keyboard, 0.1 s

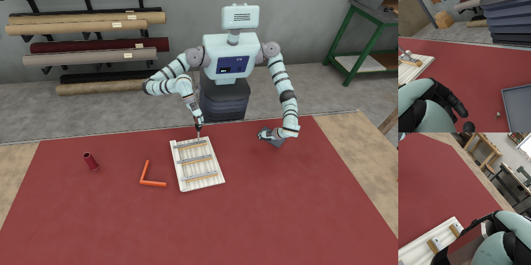R 5 778 761, 8 100 3, 47 -1 -88, 25, tips 7 21 104, 20 58 105, 4 59 105. L 380 929 774, 15 96 25, 97 -8 -24, 2, tips 14 -29 90, 15 -50 92, 5 -37 62. Base. Camera 981, 1 75 66, 100 -1 0

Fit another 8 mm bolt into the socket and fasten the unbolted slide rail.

R> f1 x15 L> x1
